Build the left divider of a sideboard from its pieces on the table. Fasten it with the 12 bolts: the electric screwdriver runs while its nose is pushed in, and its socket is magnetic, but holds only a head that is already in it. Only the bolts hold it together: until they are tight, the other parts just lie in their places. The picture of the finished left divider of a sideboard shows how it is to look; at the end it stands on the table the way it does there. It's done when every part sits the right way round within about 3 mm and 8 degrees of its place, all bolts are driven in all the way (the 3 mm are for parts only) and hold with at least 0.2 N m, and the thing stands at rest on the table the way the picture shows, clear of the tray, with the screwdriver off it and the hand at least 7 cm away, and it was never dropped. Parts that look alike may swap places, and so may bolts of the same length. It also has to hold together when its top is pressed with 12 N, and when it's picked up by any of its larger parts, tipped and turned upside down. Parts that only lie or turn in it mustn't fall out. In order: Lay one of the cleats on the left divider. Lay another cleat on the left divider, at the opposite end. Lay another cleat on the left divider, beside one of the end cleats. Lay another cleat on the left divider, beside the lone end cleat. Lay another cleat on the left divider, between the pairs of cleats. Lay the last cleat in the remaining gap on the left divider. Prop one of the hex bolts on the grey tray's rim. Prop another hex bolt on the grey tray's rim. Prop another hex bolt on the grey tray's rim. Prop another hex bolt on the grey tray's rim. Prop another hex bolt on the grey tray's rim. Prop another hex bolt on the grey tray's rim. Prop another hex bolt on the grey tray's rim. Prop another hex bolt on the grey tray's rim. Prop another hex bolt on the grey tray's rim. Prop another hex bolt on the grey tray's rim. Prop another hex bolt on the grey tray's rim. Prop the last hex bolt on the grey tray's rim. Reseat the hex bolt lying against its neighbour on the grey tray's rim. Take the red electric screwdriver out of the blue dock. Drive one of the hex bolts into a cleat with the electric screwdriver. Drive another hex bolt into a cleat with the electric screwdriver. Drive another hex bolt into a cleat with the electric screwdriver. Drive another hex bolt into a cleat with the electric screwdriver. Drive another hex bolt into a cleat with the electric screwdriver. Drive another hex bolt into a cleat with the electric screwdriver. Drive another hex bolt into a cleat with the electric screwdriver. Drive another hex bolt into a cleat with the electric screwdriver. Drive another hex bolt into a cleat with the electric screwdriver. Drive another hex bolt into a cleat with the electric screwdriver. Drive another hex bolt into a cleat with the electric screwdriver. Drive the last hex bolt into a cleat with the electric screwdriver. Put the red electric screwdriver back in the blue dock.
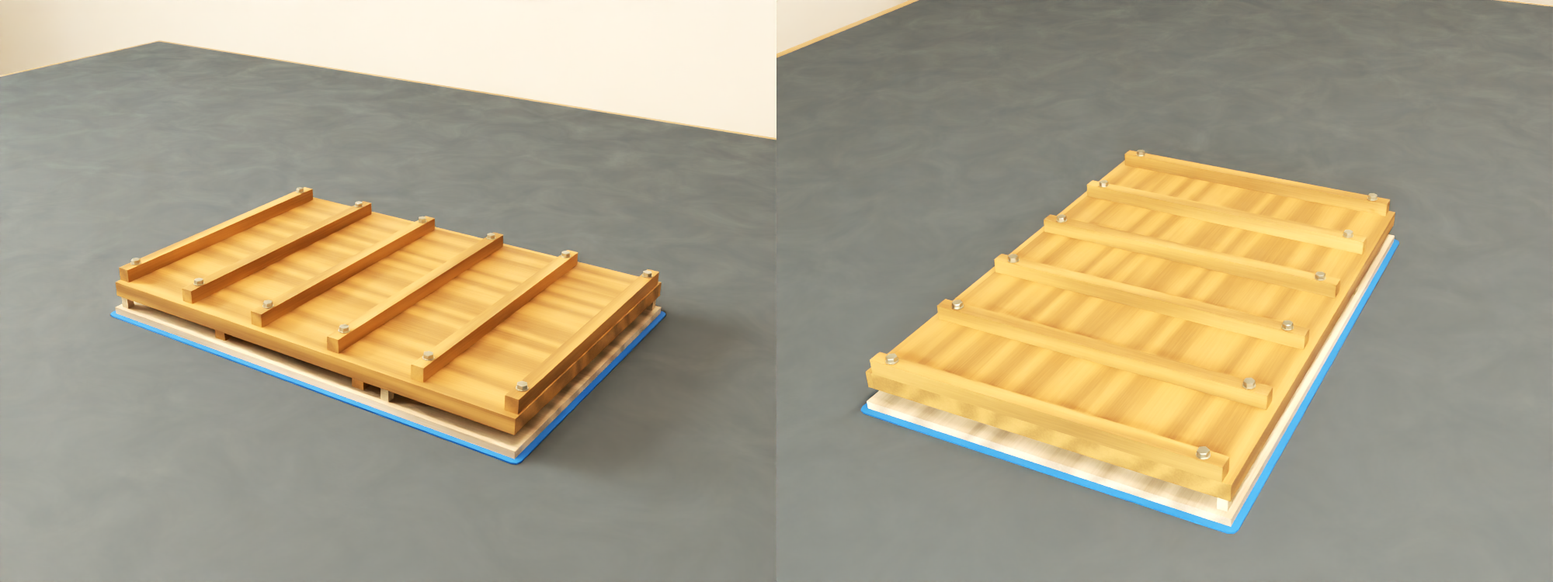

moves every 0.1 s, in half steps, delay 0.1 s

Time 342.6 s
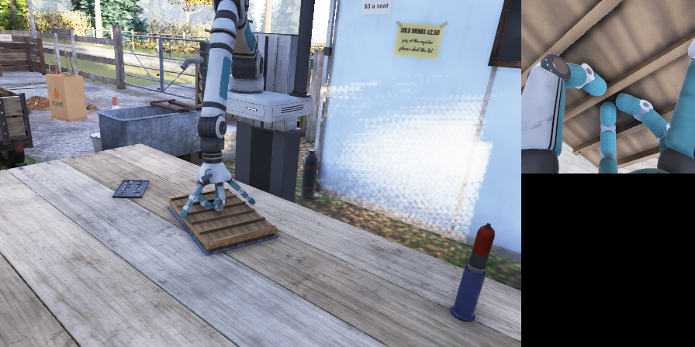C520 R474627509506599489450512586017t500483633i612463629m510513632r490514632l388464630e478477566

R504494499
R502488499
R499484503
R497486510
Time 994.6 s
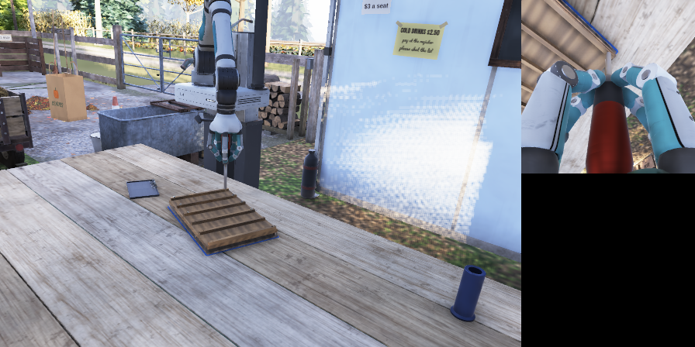C520 R478597545501600501594499534020t500481645i518494645m510515645r490514645l483494646e460462614

Rt501520488
Rt501520488
Rt501520487i471511478
Rt501520487m485482485
Rt501520487
Rt501520487
Rt501520487
Rt501520488
Rt501520488
Rt501520488
Rt501520487
Rt501520487
Rt501520487
Rt501520487
Rt501520487
Rt501520487
Rt501520488m485481485
Rt501520488
Rt501520487
Rt501520487
Rt501520487m485482485
Rt501520487i471510478
Rt501520487
Rt501520487
Rt501520487m485481485
Rt501520487
Rt501520487
Rt501520487
Rt501520487
Rt501520487
Rt501520487
R499504503t501520487
R499496503t501520487
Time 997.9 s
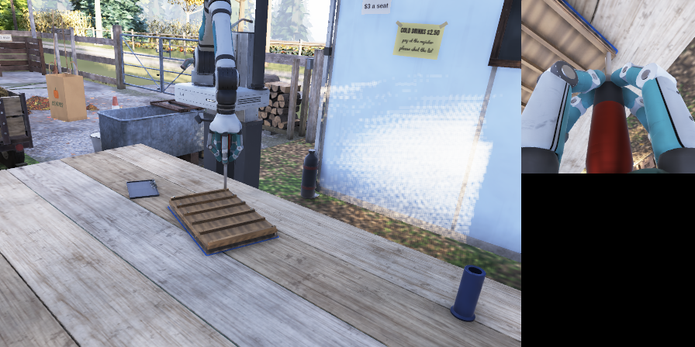C520 R478597545501600501594498534020t500481645i518494645m511514645r490514645l483494646e460462614

R499486503t501520487
R499480503t501520487
R498470505499498503500t501520487
R494460513499494515500t501520487
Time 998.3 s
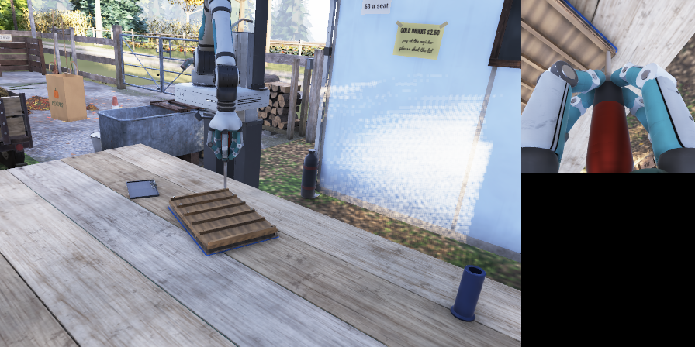C520 R478594545501600501594499534020t500481645i518494645m510514645r490514645l483494646e460461616

R487460519500488530500t501520487
R479480524500482544500t501520487
R469506527502480556500t501520487
R465524535503476564500t501520487
